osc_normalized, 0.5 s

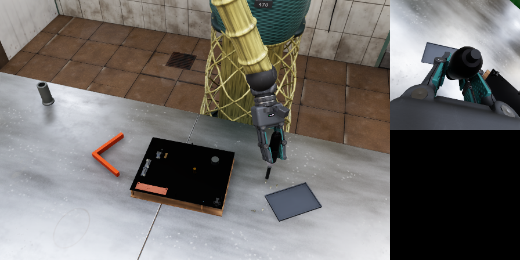R 687 58 918, 59 25 -76, 38 -93 -2, 29. Base. Camera 1410 -82 1762, -68 -9 -73, -13 99 0

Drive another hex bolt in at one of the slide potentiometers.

[-0.009, -0.006, -0.040, 0.000, 0.000, 0.000, 1.00, 0.000, 0.000, 0.000]
